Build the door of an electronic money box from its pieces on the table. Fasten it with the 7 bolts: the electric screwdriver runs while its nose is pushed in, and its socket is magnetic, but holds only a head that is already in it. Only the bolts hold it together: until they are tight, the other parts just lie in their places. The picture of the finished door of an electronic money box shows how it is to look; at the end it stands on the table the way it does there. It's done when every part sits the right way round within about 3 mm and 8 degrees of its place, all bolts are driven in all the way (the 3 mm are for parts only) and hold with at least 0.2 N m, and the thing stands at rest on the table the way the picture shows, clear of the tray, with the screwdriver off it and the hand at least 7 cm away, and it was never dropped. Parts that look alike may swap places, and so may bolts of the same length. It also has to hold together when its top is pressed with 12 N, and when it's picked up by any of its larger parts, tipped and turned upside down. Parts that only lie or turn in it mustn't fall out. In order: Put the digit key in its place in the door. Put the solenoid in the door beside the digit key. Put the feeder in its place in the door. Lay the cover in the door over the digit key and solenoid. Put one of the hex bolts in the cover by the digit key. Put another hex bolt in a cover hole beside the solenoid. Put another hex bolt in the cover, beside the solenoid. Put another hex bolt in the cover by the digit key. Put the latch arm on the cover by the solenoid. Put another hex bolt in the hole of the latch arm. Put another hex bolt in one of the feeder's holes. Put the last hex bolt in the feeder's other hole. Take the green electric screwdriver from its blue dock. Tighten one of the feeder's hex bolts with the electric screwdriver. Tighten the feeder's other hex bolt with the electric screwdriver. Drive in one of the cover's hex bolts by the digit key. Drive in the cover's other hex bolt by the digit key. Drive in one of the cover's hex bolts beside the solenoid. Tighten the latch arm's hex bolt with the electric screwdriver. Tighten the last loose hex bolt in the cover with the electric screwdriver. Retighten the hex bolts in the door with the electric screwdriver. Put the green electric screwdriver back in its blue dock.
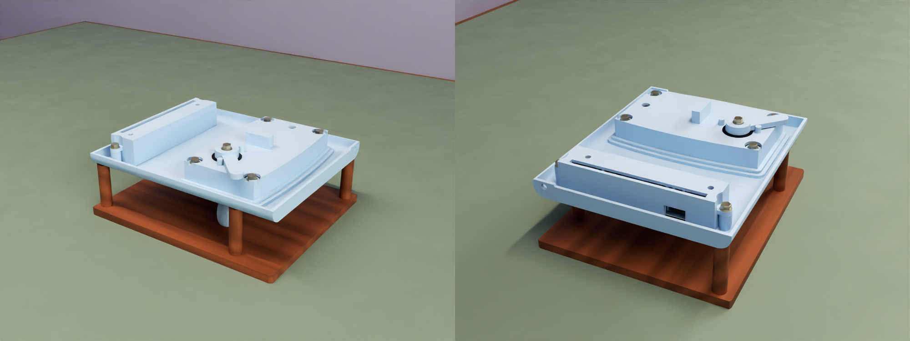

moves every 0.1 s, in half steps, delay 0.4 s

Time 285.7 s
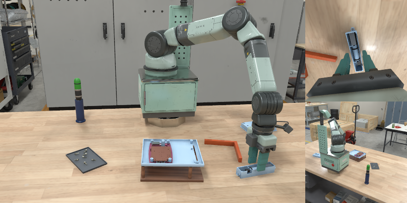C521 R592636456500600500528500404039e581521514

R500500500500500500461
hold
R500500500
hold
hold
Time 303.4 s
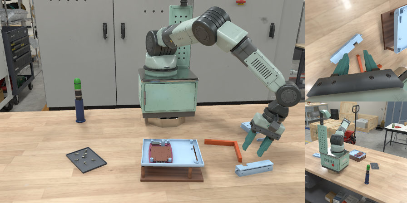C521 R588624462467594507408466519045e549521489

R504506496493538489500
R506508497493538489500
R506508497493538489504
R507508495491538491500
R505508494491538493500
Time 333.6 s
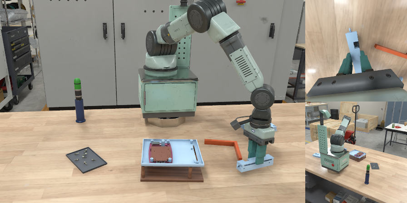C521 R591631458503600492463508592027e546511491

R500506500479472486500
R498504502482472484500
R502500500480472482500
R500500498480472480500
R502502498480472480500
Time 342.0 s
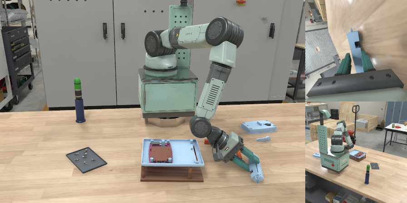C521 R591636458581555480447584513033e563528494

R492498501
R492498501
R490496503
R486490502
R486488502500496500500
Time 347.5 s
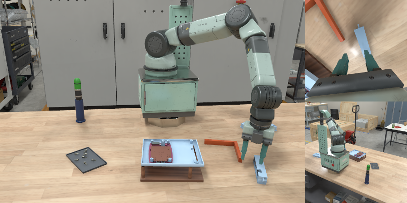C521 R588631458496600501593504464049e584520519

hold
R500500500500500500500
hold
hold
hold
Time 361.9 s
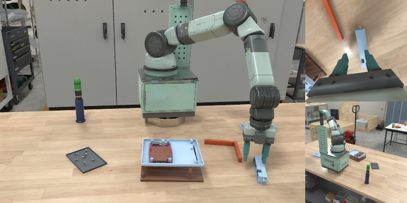C521 R591632458500600500597500477050e583519518

R502514500
R500510500
hold
hold
R500500500500500500463
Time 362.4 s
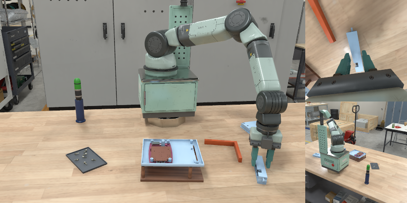C521 R596635457500600500597500477037e584523517

hold
hold
hold
hold
hold
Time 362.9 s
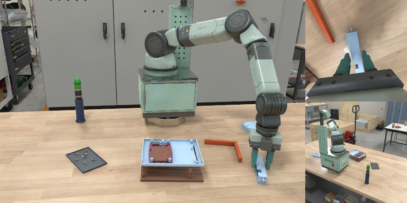C521 R596637457500600500597500477031e584524517

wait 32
R500494500
R500486502
R502474502498498496500e499478510
R503464506499496492500
R507462513498492486500
R510466519496488479500
R513474526495486471500
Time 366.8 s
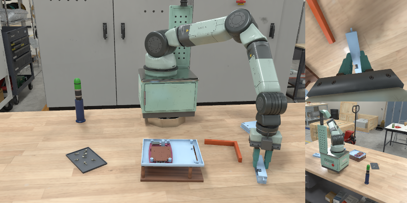C521 R596635457500600500597500477027e584523517

R515478528496484467500
R517482530498482466500
R519486532500482466500
R516490534500482466500
R517492532500482466500e427486450
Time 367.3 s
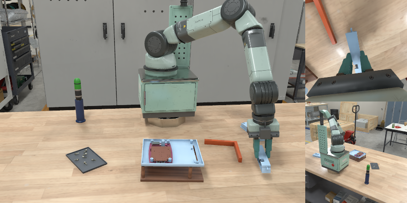C521 R598627461515599497598485485027e578510517

R515494532500482466500
R517500532502482466500
R514508534504482466500
R514514536504480464500
R514522534506480464500
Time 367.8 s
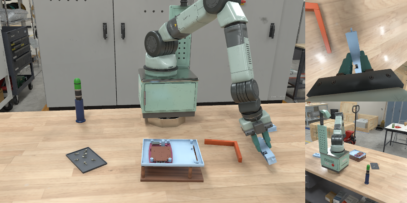C521 R602624469543590500590457500027e559500505

R514526534506482466500
R513528532505484468500
R511530531507486471500
R510528523506488479500
R504524517504492484500
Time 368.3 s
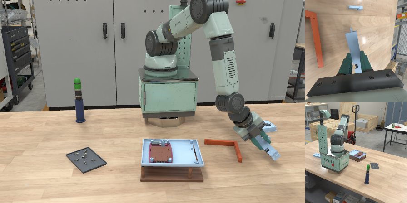C521 R606627478568573512572431512027e547508493

R501516508
R500510502
R502504500
hold
R500500500
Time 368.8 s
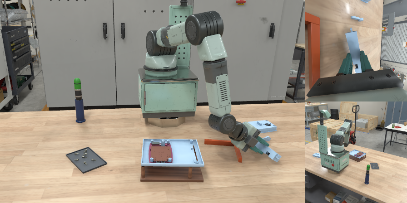C521 R609634484580556523553417516027e543523485

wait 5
R500500500
R500504500
R500506500
R500506500
R500504500
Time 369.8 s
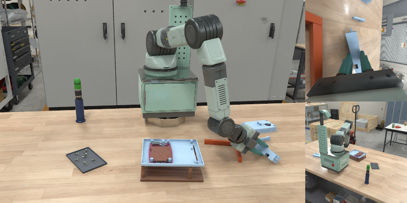C521 R609635485580555523552416516027e543525485

R500504500
R500506500
R500500500
hold
hold
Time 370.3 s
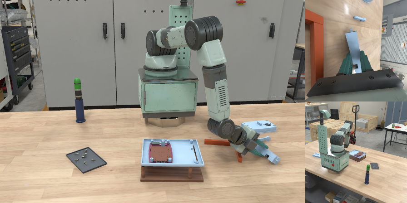C521 R609636485580555524552416516027e543526484

hold
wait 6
R500500502500500500515
hold
R502498500500498500505
hold
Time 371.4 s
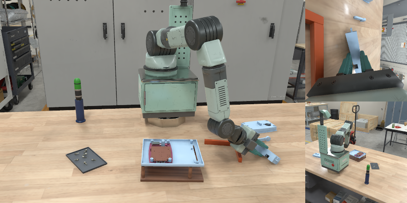C521 R609636485580555524552416516027e543526484

R502502498500500500493
hold
R502498500
hold
hold
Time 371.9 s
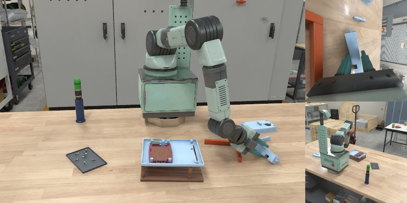C521 R609636485580555524552416516032e543526484

hold
hold
hold
hold
hold
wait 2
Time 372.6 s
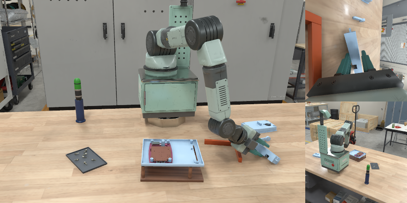C521 R609636485580554524552416516034e543526484

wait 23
R498500500
hold
R496500500
R494500497
R490498497
R490496497
R488492499
R486490496498500502504
R486488496497500506500
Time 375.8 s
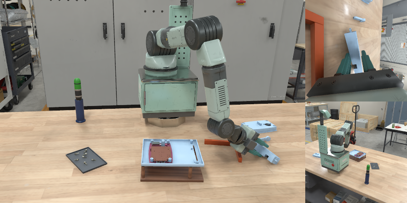C521 R608636485580554524552416516034e543526484

R488486497497500510500
R492488499496500518500
R496490500493500523500
R502494502491500531500
R506498501488500537503
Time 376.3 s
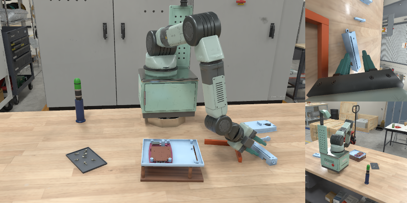C521 R605634484579557523554418517038e541523485

R508500501488500539500
R508500501488500539505
R506500501490500539500
R506498501490500539503
R506498501488500539500
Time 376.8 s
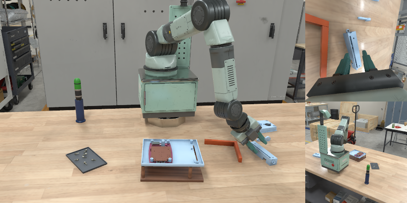C521 R605632484562576518573435522041e549511492

R506498503487500541500
R506498503488500539500
R506498501488500537503
R504496500490500533500
R502496502491500529500
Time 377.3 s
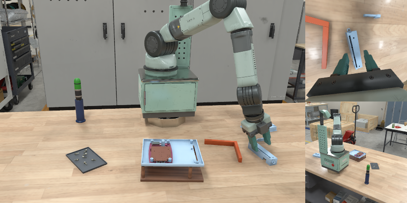C521 R607631484529595509591469527046e572504514

R502496502494500521500
R502498502496500514500
hold
R500500500498500502504
hold
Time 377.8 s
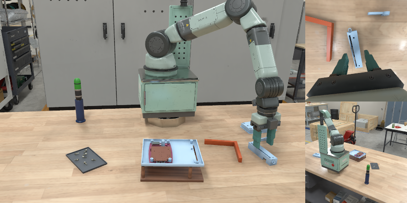C521 R608630485504600501596496529049e586508531

hold
R500500500500500500497
hold
hold
hold
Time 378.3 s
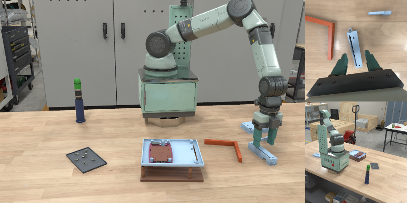C521 R608630485500600499596500529053e589510535

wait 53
R500502500500500500495
R500508500
R500514500502500500491
R500520500e508520499
R502524500502502500500
R502522502
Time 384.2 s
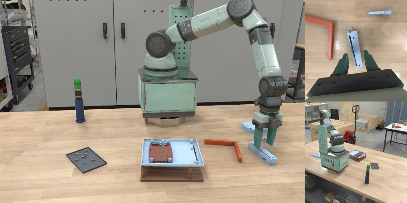C521 R608631485500600499596500529045e589511535

R498518500
R498516500
R498514498
R500510498
R500506500
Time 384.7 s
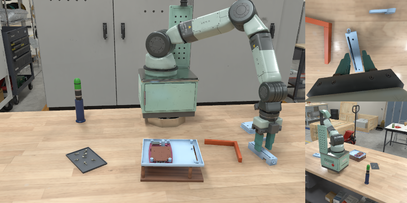C521 R608635485500600501596500528038e591515534

R500504500
hold
hold
R500500500500500500462
hold
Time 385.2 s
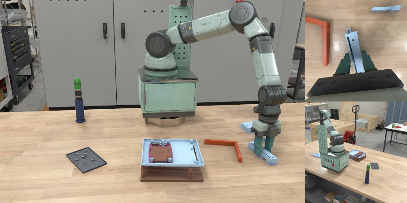C521 R608638484500600501596500528038e591517533

hold
hold
hold
hold
hold
hold
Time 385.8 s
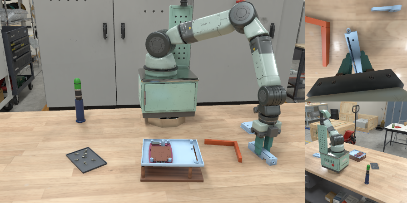C521 R608638484500600501596500528028e591517533

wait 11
R500496502
R500492502
R498482500500498500500
R494474495500494500500
R490466495500488500500
R485464494500482500500
R479462494500474500500
R473462493500468502500
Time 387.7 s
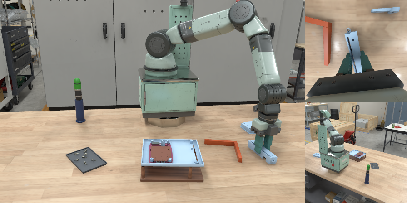C521 R607635484500600501595500530028e590514533

R471464493502464502500
R467468492502462500500
R463470492502460500500
R465470492500460500500
R465470492500460500500
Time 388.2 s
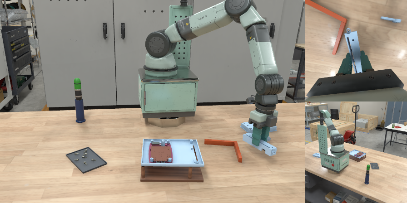C521 R602627483500600500587500549028e586507532

R467470490500458500500
R465474490502458502500e475474491
R467478490502460502500
R465482488500460500500
R463486488500460500500
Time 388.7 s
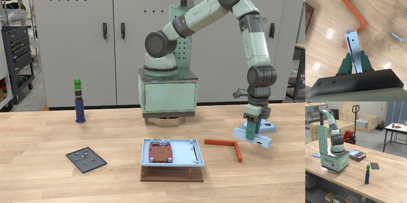C521 R593619481499600501564500576028e578497528

R463488488500460500500
R465488490500460502500
R463486490500460502500
R463488492500460502500
R465488488500460500500
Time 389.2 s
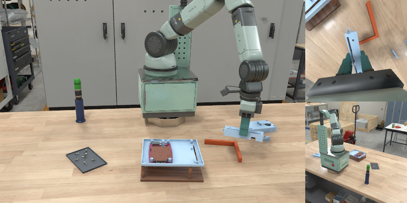C521 R583614478498600501529500596028e569490524

R465492490502460500500
R467494488500460500500e473490487
R469496491500460500500
R469500491500460502500
R467502490500458502500
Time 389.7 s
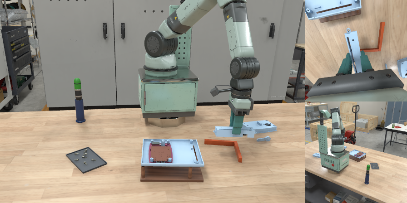C521 R575611475497600500497500600028e562487521

R467504490500460500500
R465504490500460500500
R463504488500460500500
R463502486500460500500
R465502488500460500500
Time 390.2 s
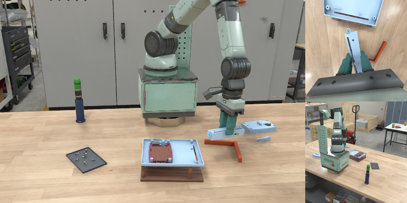C521 R566611472497600499458500591028e553484515

R467502490500460500500
R465504492500460502500
R463506492498460502500
R463506490498460500500
R463508488500460500500e468502482
